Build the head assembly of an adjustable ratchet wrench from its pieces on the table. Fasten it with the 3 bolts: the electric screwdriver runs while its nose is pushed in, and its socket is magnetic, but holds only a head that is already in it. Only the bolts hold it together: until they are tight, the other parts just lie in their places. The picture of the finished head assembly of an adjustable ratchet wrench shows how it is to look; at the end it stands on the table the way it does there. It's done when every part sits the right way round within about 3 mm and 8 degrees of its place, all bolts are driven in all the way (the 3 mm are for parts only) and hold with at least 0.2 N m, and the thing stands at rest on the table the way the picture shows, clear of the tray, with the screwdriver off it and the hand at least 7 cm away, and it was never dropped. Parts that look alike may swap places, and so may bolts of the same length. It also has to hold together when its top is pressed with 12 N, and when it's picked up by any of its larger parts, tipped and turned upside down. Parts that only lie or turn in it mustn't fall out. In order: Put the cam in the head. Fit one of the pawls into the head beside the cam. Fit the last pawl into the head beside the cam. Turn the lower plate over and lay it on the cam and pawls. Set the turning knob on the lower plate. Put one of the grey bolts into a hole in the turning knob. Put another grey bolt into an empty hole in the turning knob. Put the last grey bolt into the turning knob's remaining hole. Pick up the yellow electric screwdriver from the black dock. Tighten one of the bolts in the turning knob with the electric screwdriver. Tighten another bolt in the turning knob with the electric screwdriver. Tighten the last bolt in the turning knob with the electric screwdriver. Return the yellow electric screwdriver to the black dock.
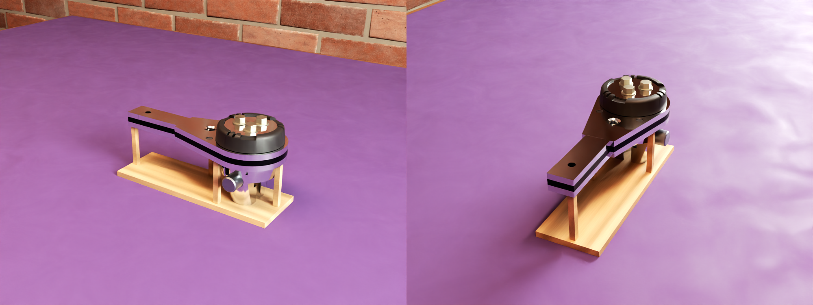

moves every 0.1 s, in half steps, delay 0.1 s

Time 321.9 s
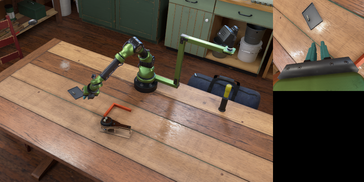C540 R429813604461581543590526534017e506721614

R436518584548482506500
R439516575545484503500
R445512565542488502500e478558461
R452510556536492502500
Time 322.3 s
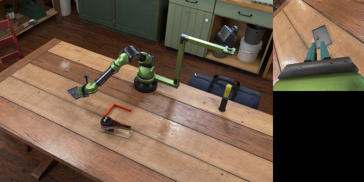C540 R414817623451559565584511553017e499734604

R460510548532492501500
R468512539525494501500
R475516528519496500500
R486524517511498501500
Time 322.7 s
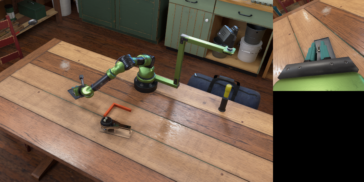C540 R407819631448546572582502558017e496742600

R494524506
R498514501
hold
hold
